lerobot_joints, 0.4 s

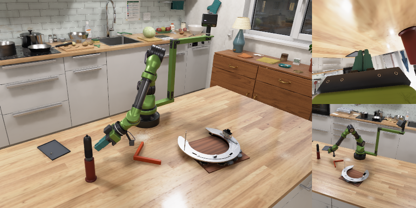R joints 18 35 -31 122 -77 38 128, 163 -386 60, -37 -65 -66, 86 -50 0, 6. Camera 1101 -796 747, -71 56 -42, 61 79 3
{"j1.pos": 18.5, "j2.pos": 34.8, "j3.pos": -30.8, "j4.pos": 122.3, "j5.pos": -76.6, "j6.pos": 38.0, "j7.pos": 127.7, "grip.pos": 6}

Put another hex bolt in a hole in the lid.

{"j1.pos": 19.3, "j2.pos": 27.8, "j3.pos": -28.5, "j4.pos": 123.4, "j5.pos": -82.0, "j6.pos": 23.3, "j7.pos": 119.4, "grip.pos": 0}
